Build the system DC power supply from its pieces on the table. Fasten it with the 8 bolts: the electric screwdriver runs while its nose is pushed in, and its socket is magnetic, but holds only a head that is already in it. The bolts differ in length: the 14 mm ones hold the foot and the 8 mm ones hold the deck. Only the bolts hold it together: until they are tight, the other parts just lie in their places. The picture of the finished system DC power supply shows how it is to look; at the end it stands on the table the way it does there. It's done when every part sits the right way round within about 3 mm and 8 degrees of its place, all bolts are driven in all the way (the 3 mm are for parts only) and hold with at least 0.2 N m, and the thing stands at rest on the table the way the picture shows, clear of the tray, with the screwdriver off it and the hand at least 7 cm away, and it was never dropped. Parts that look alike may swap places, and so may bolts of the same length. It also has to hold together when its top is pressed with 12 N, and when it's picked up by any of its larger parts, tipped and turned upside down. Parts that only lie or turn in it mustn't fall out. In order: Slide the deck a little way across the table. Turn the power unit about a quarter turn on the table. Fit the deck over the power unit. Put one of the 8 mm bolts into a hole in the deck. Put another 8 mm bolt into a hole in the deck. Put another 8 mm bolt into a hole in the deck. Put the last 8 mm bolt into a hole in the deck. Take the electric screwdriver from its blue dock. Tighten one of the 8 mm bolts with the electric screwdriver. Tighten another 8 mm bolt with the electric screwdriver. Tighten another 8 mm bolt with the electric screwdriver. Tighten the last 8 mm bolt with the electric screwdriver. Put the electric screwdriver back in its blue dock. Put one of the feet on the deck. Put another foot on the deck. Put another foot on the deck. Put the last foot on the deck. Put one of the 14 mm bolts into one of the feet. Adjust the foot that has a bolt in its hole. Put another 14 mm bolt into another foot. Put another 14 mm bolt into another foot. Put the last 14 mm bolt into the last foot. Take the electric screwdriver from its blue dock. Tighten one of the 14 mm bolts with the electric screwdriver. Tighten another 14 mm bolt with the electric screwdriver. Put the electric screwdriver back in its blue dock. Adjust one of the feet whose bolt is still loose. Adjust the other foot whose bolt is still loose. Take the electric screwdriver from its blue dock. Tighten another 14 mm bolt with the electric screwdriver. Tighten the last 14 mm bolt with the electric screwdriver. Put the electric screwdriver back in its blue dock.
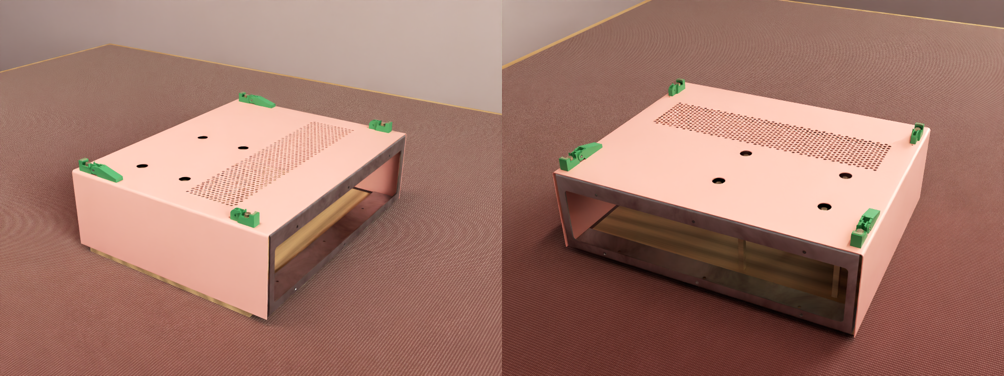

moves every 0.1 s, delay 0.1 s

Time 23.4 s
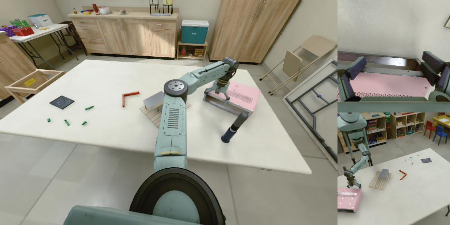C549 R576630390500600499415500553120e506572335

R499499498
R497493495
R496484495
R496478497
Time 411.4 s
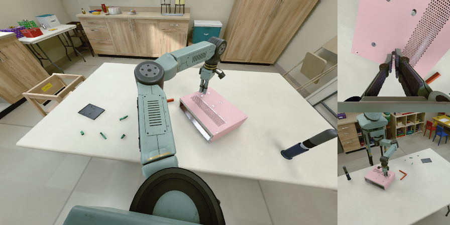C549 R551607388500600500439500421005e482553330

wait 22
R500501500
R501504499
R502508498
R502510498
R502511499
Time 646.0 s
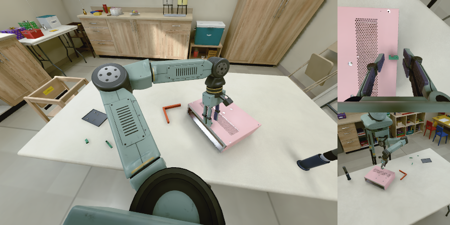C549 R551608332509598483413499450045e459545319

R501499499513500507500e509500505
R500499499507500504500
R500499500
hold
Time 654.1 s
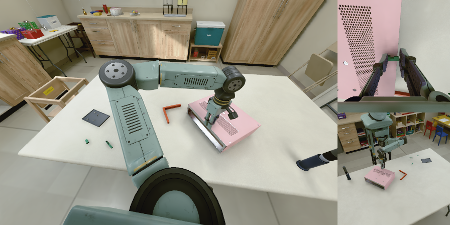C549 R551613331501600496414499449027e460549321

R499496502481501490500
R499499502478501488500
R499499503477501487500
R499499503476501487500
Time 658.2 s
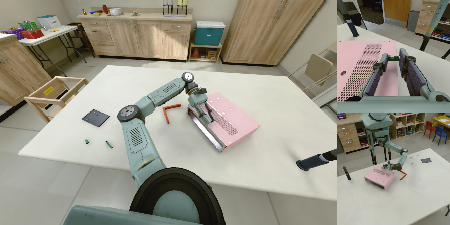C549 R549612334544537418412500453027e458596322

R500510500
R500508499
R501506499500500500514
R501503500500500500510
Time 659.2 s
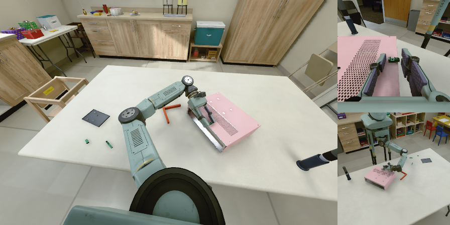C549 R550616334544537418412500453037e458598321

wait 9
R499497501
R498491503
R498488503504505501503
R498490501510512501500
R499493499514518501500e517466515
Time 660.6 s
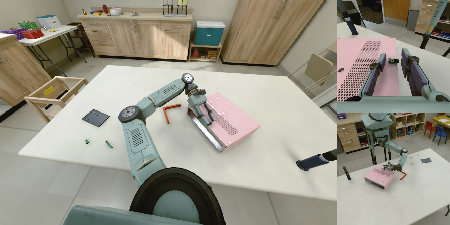C549 R549612335539541418409502458039e461593324

R500496498516521502494e518450515
R500497498518522502493e519442512
R500498497519524501500e520440508
R500499497520524500500e519445503
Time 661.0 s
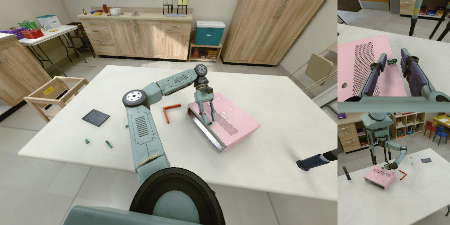C549 R549611334512562422401506490033e469571329

R500500498520524499500e516453498
R500498498519524498500
R501497498518524496500e506476496
R501498498518524493497
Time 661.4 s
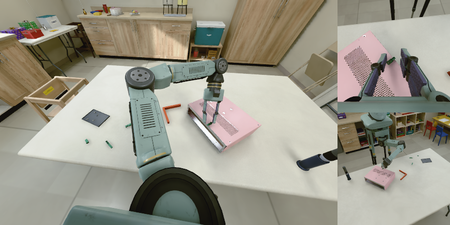C549 R549610333488582444405506529033e474553328

R501498499517523491500
R501498499516523490500
R502499498516524489500
R502499498515524488500
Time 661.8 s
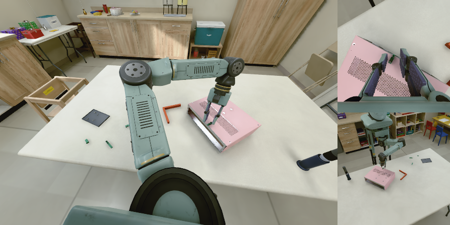C549 R549609333485595473423506563030e470550326

R502498498514523488500e479498491
R502498498512520490503
R502498498510515492503
R501499499506509495503
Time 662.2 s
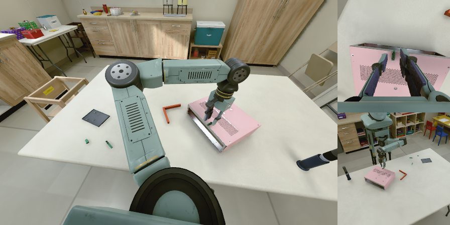C549 R550608332497600497448501586033e462550322

R500500500502504498495
hold
hold
hold
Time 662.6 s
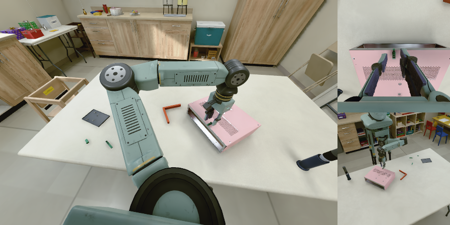C549 R550608331500600500453500588028e461550322

hold
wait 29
R500501500500500500494
R499505500
R499510500500500500492
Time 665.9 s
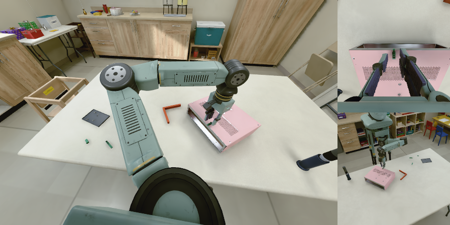C549 R550609331500600500453500588021e461551322

R500511500
R500510500
R500509500
R500507500
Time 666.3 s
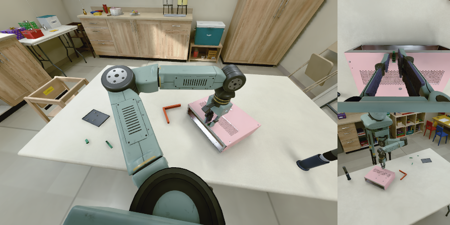C549 R550613331499600500453500588020e461553322

R500504500
hold
hold
R500500500500500500487
hold
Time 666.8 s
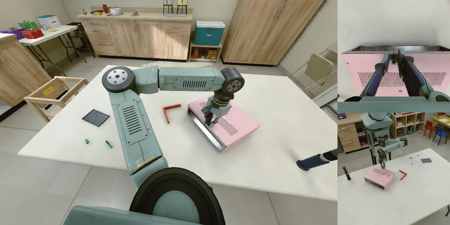C549 R550614331500600500453500588019e460553323

hold
hold
hold
hold
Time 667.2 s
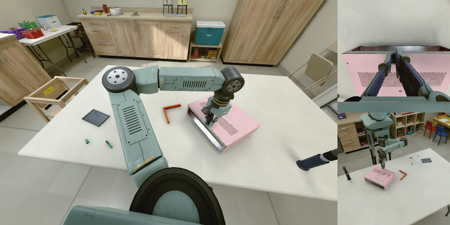C549 R550614331500600500453500588009e460553323

R500500500500500500497
hold
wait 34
R500498500
R500491501500499500500
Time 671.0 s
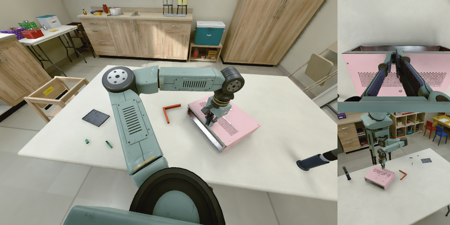C549 R550614331500600500453500588009e460553322

R499483502500495500500
R498473505500487500500
R497465507500478500500
R498458509500472500500
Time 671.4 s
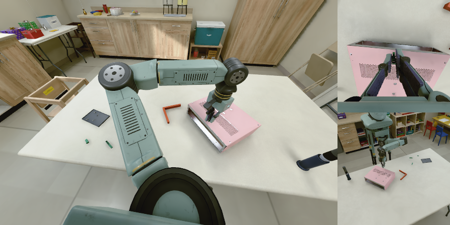C549 R549603333500600500437500578009e460547320

R498454509500469500500
R498454509500469500500e504483495
R497456509500469500500
R497456510499468500500e506480493
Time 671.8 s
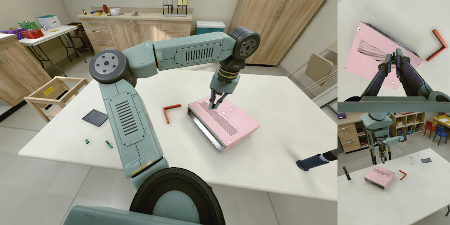C549 R548583337500600500408500540009e462537317

R496455510500468500500e508485496
R495457511500468501500
R495461513500469501500e509481492
R494463515500469500500e510489498
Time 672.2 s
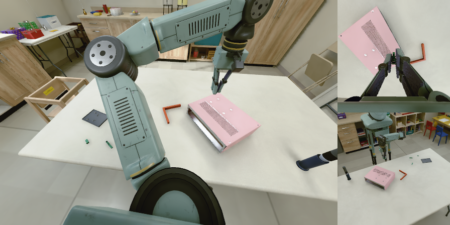C549 R546564343500600500400500492009e465529314

R493469519500469500500
R491481526500469500500
R489492531500469500500e506495499
R489507530500469500500e502510508
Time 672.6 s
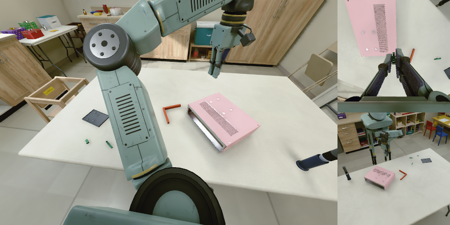C549 R542554354500600499416500446009e469526313

R491521526501469501500
R493532521501469501500
R494536516501470500500
R496540513501469500500e491514504
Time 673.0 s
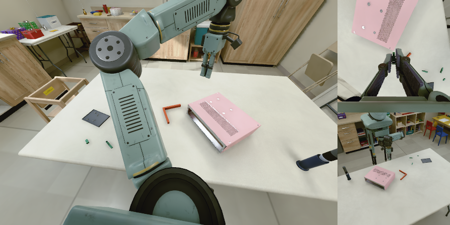C549 R539567363500600499450499413009e467531315

R497542511500469500500e491524509
R497543510500469500500
R496544510501468500500
R495544510501468500500
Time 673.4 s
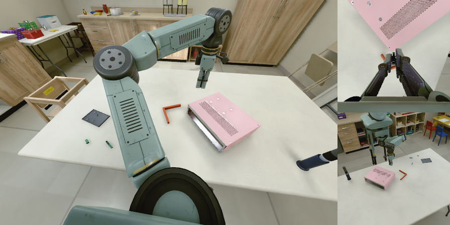C549 R537586368499600499497499400009e463539318

R496543509500469499500
R496540509500472499500
R496534507500476500500
R498525505501482500500
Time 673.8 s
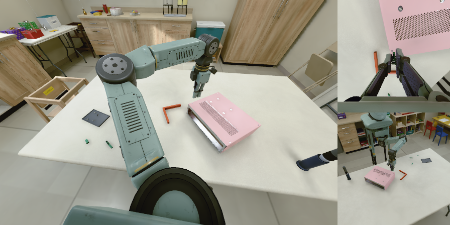C549 R535604372500600499538499408009e462544320

R499517503501488500500
R499508502500494500500
R500502501
hold
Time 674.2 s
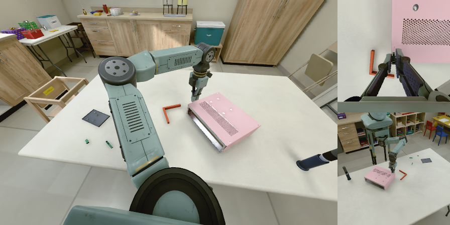C549 R535608373500600499549499413009e462545320

hold
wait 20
R500503500
R501507499
R501511499
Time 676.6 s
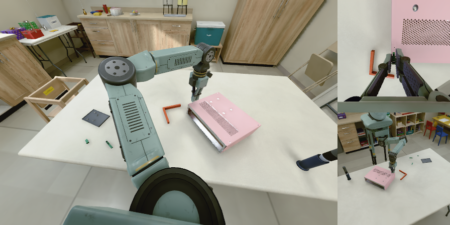C549 R535609373500600500549500413009e461546321

R501513499
R501511499
R501507500
R500504500
